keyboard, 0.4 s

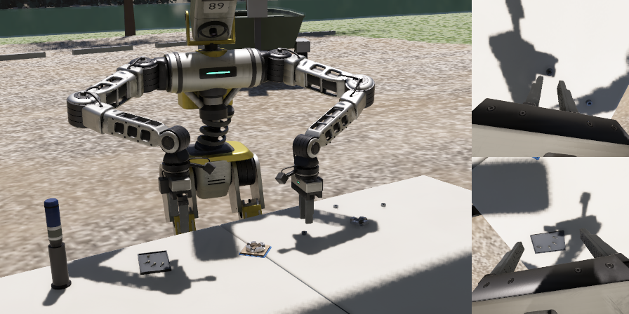R -160 553 1380, 0 100 0, 30 0 -95, 110. L 182 624 1547, 0 100 0, -29 0 96, 29. Base. Camera 1435, -1 27 96, 100 3 0

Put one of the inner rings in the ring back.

L> f7 s1
